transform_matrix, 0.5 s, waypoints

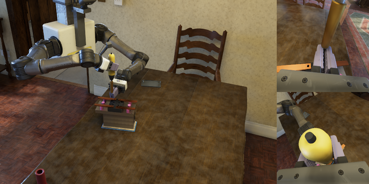R 574 -174 408, 15 87 -47, 99 -17 0, 35. L 568 -174 229, 33 -91 -23, -94 -34 0, 5. Base. Camera 1515 -1132 1046, -54 67 -51, 77 64 4
right matrix: 0.078 0.985 0.153 0.574 0.465 -0.172 0.869 -0.174 0.882 0.003 -0.471 0.408; gripper: 0.035
left matrix: 0.083 -0.939 0.334 0.568 -0.218 -0.345 -0.913 -0.174 0.972 0.003 -0.233 0.229; gripper: 0.005
base: 0.000 0.000 0.000

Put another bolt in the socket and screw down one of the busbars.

right matrix: 0.079 0.985 0.154 0.574 0.464 -0.173 0.869 -0.174 0.883 0.003 -0.470 0.406; gripper: 0.020
left matrix: 0.082 -0.939 0.335 0.569 -0.215 -0.345 -0.914 -0.174 0.973 0.003 -0.230 0.226; gripper: 0.000
